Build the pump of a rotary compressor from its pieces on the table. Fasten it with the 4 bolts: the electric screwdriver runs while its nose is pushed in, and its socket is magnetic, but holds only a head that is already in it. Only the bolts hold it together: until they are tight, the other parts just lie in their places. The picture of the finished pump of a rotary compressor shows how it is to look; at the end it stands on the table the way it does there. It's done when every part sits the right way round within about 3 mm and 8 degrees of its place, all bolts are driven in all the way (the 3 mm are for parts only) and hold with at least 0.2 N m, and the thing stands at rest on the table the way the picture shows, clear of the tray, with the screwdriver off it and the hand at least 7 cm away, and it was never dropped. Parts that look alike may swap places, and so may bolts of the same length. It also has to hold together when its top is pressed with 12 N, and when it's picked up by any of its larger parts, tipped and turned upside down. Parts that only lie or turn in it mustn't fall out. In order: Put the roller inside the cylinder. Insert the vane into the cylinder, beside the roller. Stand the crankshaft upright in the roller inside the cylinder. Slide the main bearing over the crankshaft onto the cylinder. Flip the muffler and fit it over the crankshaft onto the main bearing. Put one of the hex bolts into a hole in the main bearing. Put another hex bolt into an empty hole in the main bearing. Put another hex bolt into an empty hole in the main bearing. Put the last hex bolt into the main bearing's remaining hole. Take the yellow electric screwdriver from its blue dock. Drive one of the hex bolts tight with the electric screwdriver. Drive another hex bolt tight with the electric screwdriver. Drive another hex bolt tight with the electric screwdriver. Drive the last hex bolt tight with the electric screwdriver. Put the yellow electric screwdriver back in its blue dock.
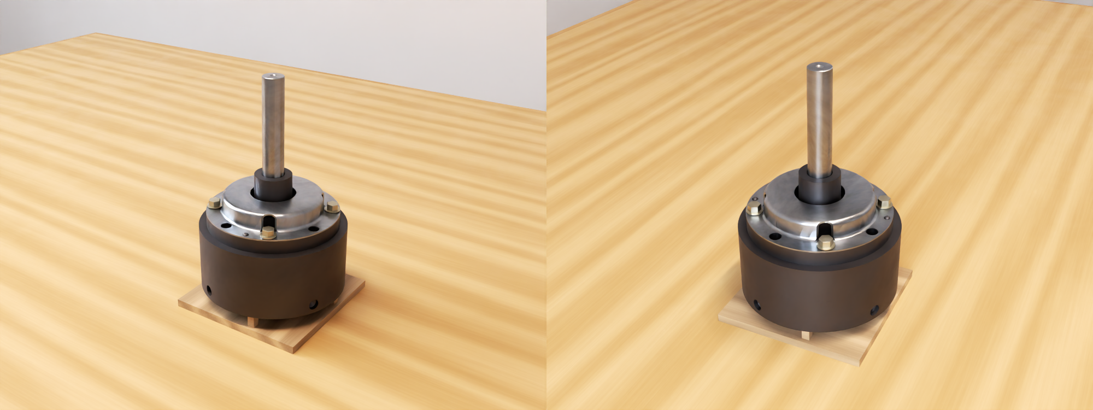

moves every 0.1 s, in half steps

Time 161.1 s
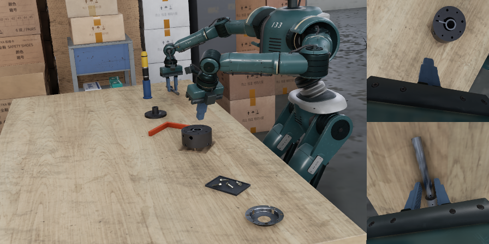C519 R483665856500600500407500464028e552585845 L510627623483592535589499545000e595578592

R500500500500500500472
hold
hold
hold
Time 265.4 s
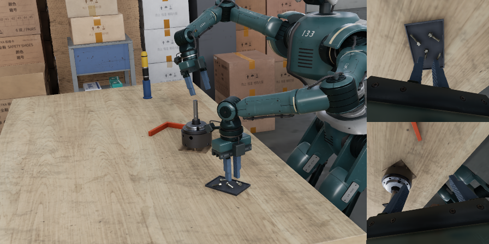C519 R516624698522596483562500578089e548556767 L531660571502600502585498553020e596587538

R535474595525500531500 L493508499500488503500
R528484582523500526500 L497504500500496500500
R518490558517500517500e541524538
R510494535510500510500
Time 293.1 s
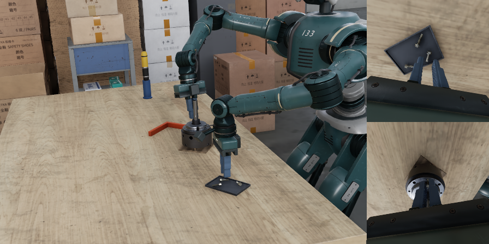C519 R506642670509598481589500545008e532560742 L527661582499600501481498598020e588586542

R500504500
hold
R500504500
R500504500
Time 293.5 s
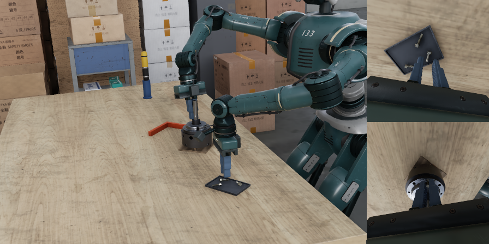C519 R506643670509598481589500545008e532560742 L527661582499600501481498598020e588586542

hold
R500502500
R500504500
R500504500
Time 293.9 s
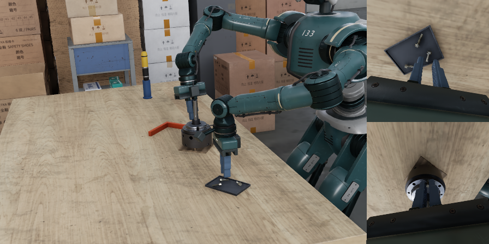C519 R506644670509598481589500545008e532560742 L527661582499600501481498598020e588586542

R500504500
R500504500
hold
R500504500
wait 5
R500502497
R499502499
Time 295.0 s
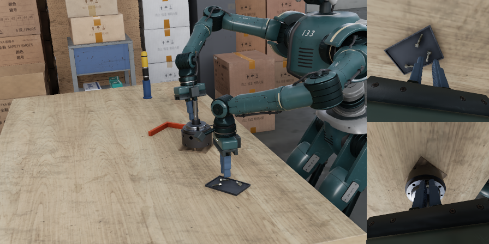C519 R506644670509598481589500545008e532561741 L527661582499600501481498598020e588586542

R499504501
hold
R499502501
R500502503
R501502504
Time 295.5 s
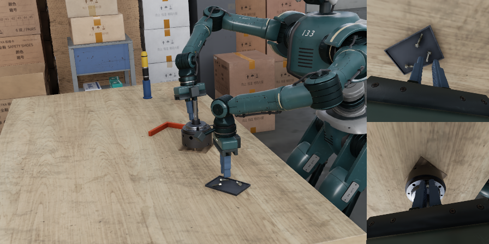C519 R506644670509598481589501545008e532561742 L527661582499600501481498598020e588586542

R503504503
R504504501
hold
R506504500
R506504497
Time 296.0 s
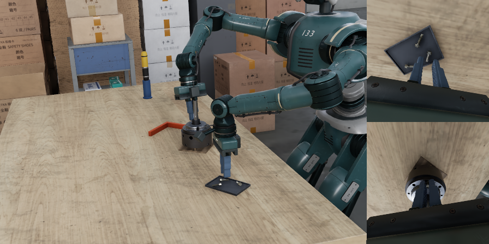C519 R506644670508598481590501545008e532561742 L527661582499600501481498598020e588586542

hold
R504504496
R503502494
hold
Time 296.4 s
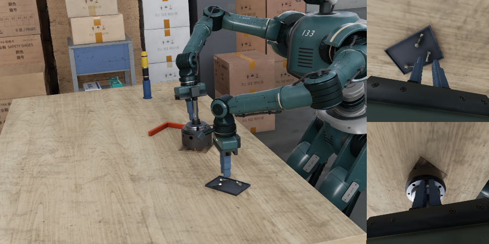C519 R507644670508598481590501545008e532560741 L527661582499600501481499598020e588586542

R500504494
hold
R500502497500500500500
R499502499
R500502500
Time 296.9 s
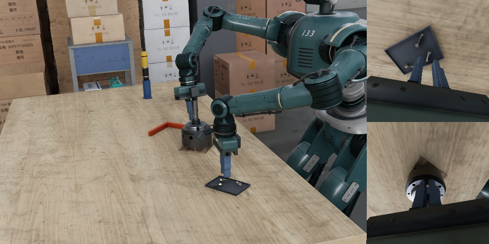C519 R506644670509598482589500545007e532561741 L527661582499600501481498598020e588586542

R499502501
R500502503
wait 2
R501504501
R499504501
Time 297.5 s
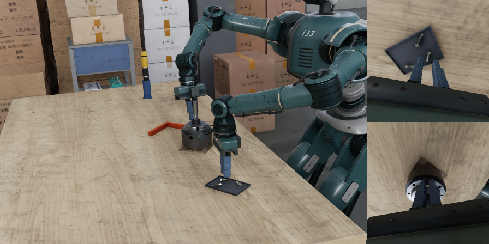C519 R506644670509598481589501545008e532561742 L527661582499600501481498598020e588586542

R499504504501500499500
hold
R499502507
R497502508
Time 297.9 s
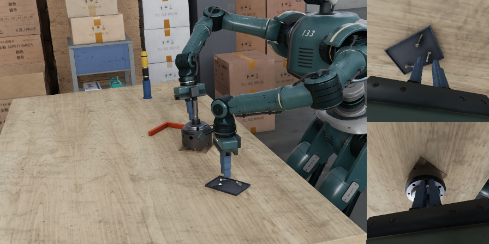C519 R506644670509598481589500545008e532561742 L527661582499600501481498598020e588586542

R499504510
R499504507
R500506503500500500500
R499506501499500499500
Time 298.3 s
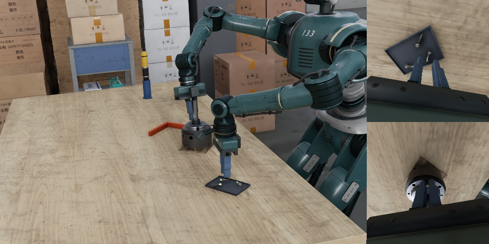C519 R506644670509598480589501545008e532561742 L527661582499600501481498598020e588586542

R500506500499500499500
R500504500499500499500
hold
hold
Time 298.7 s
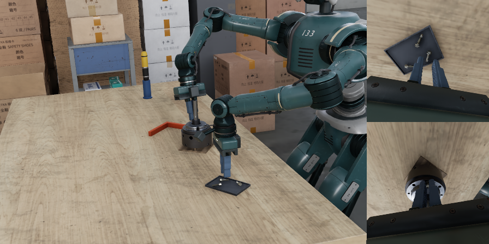C519 R506644670510597478589501545008e532562743 L527661582499600501481498598020e588586542

R500502500500500500500
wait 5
R501502499
hold
R499502499
R497502500
hold
R499502501
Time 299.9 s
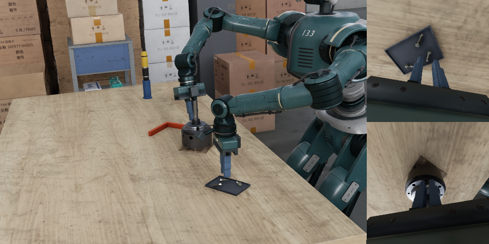C519 R506644670510597478589501545007e532562743 L527661582499600501481498598020e588586542

R500502503
hold
R500502503
R503502503
hold
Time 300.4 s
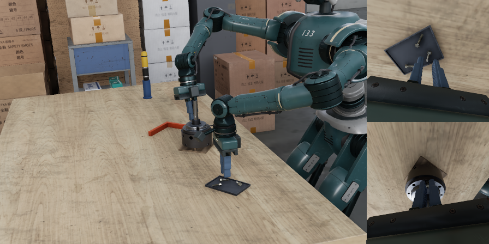C519 R506644670510597478589501545008e533562744 L527661582499600501481498598020e588586542

R503502500
R504502499
R503504497
hold
R501502496
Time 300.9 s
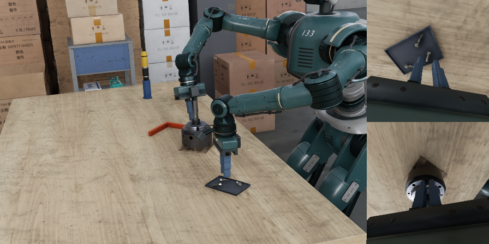C519 R506644670509597478589501545008e533562743 L527661582499600501481498598020e588586542

R501502493
R500502494
R499502496
R500500500500500500500
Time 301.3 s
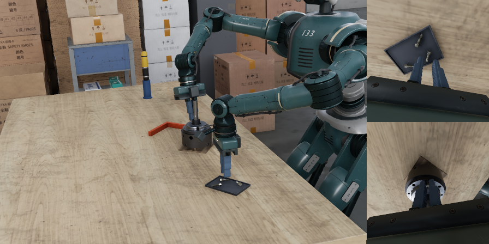C519 R506644670510597478589501545007e532562743 L527661582499600501481499598020e588586542

hold
hold
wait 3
R500500500500500500514
R500500500500500500507
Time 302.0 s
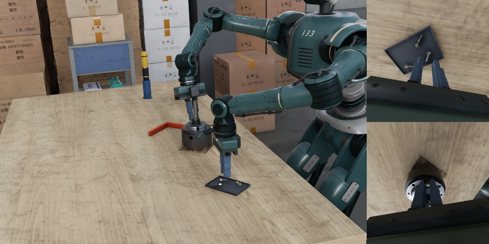C519 R507644670510597479589501545015e532562743 L527661582499600501481498598020e588586542

hold
hold
hold
hold
hold
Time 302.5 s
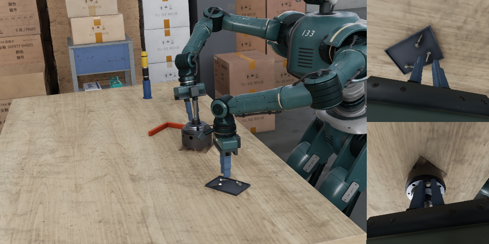C519 R506644670510597479589501545014e532562743 L527661582499600501481498598020e588586542

hold
hold
hold
hold
hold
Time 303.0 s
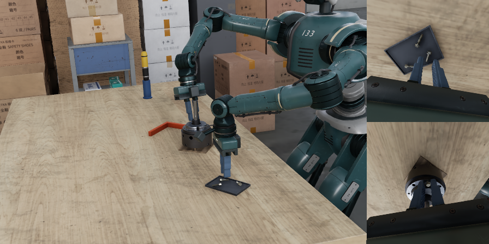C519 R506644670510597479589501545014e532562743 L527661582499600501481498598020e588586542

hold
hold
hold
hold
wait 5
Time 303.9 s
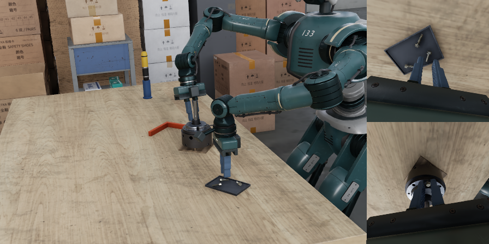C519 R506644670510597479589501545014e532562743 L527661582499600501481498598020e588586542

hold
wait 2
L500500500500500500503
L500502500
L500506500500500500492
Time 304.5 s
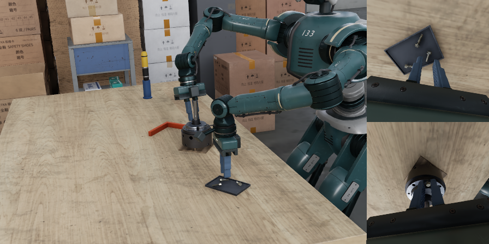C519 R506644670510597479589501545015e532562743 L527661582499600501481498598023e588586542

L501508501
L501510501
L501512501
L500512500
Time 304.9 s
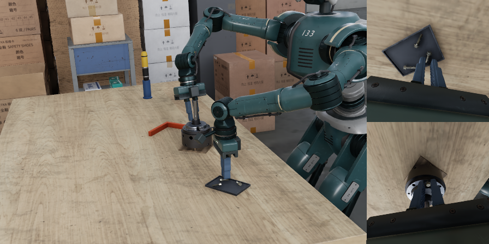C519 R506644670510597479589501545014e532562743 L527663582499600501481498598012e588587543

L500512500
L500512497
L500510497
L500506500
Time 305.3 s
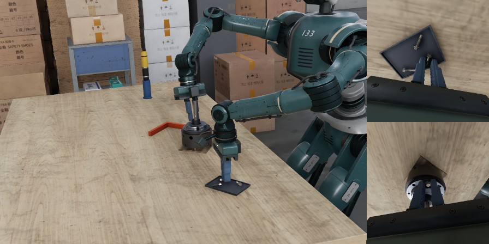C519 R507644670510597478589501545015e532562743 L527665582499600501481498598012e588587543

L500500500
hold
hold
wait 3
L500500500500500500488
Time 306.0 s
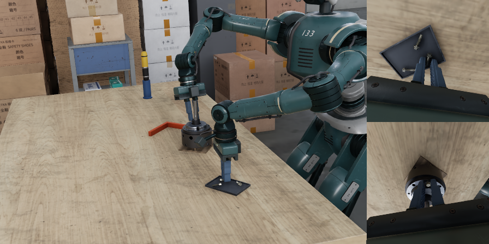C519 R506644670510597479589501545014e532562743 L527665582499600501481498598012e588587543

hold
hold
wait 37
R500498500
R500496500 L500498500
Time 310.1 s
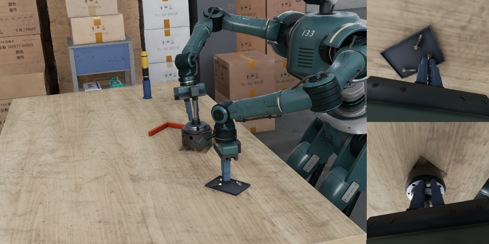C519 R506644670510597479589501545015e532562743 L527665582499600501481498598004e588587543

R500490500 L500492500
R500482500 L500486500
R500474500 L500480503501502501500
R500462497499498499500 L497474511504506501500
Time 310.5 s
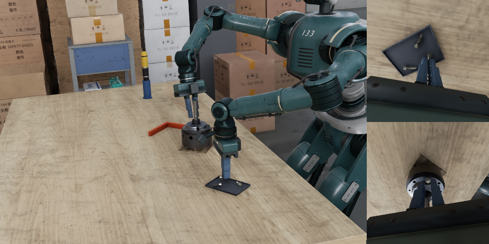C519 R506641670510597478589501545015e533560744 L527662582499600502482498598004e588586542

R500448494497494500504 L494472523508514506500
R501432490494490500500 L491472542516528510500
R504418484492486500500 L490472558523538517500
R506408480490484499500 L487472572527548524500
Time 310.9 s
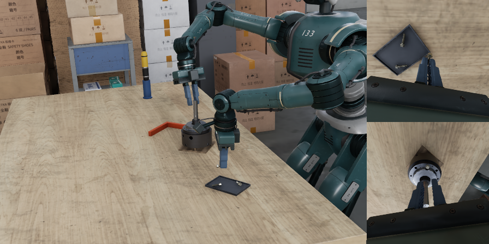C519 R507627668511596475586503551019e535556745 L526656591493599513501487599004e589586541

R507404476490482499500 L487472581528552528500
R509402472489480500500 L487472586528554531500
R509408466489480500504 L487468589527554535500
R514426458489482500500 L488468588525552543500
